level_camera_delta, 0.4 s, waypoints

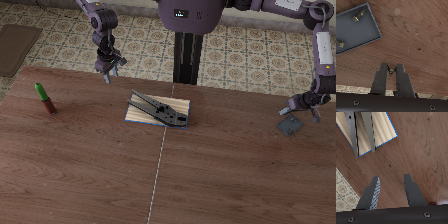R -231 910 829, 0 100 0, -52 0 -85, 38. L 547 1058 754, -31 92 23, -93 -25 -26, 14. Base. Camera 1170, 1 81 58, 100 -1 0

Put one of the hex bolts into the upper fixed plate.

R500500500500500500500 L406465507482538527487 B500500500
